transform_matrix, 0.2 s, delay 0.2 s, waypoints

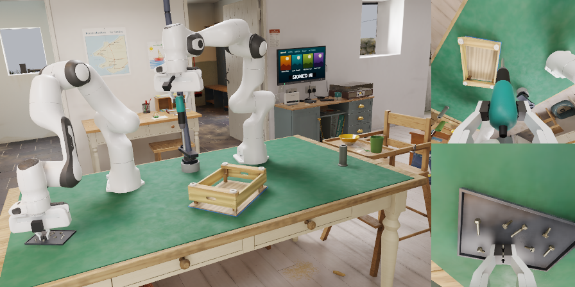R 415 -716 16, 0 0 -100, 25 97 0, 2. L 390 -150 444, 0 0 -100, -71 -71 -1, 35. Camera 1746 -580 650, -89 37 -27, 40 91 -6
right matrix: -0.968 0.249 -0.001 0.415 0.249 0.968 0.002 -0.716 0.002 0.001 -1.000 0.016; gripper: 0.002
left matrix: 0.708 -0.706 0.003 0.390 -0.706 -0.708 0.004 -0.150 -0.001 -0.005 -1.000 0.444; gripper: 0.035

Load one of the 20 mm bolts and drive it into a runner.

right matrix: -0.965 0.261 0.000 0.415 0.260 0.965 0.005 -0.716 0.001 0.004 -1.000 0.022; gripper: 0.000
left matrix: 0.708 -0.706 0.004 0.390 -0.706 -0.708 0.004 -0.150 0.000 -0.005 -1.000 0.445; gripper: 0.025
